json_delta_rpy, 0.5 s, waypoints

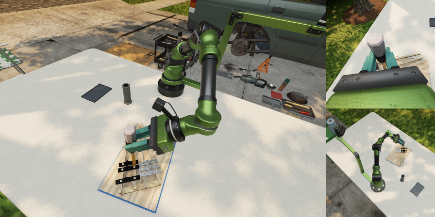R 540 110 190, 41 -76 -51, -88 -47 0, 29. Camera 721 275 562, -66 -29 -69, -47 88 8

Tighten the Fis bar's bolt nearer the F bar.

{"arm": {"position": {"x": 1.4, "y": 0.4, "z": -3.6}, "rotation": {"roll": 0.0, "pitch": -0.1, "yaw": 0.0}, "grip": 0.00}}
